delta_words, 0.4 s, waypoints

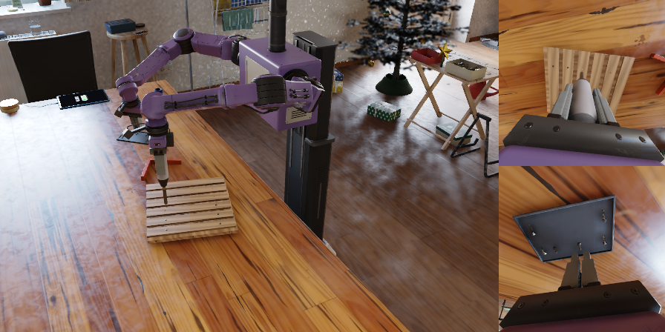R -490 954 1907, 6 98 20, -96 0 27, 9. L -278 790 1299, -1 100 0, -12 -1 99, 37. Base. Camera 987, 0 52 86, 100 0 0

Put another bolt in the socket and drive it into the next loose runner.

R right 0 tipaway 0 open 1 L left 2 down 3 away 1 cw 1 close 9 B500500500
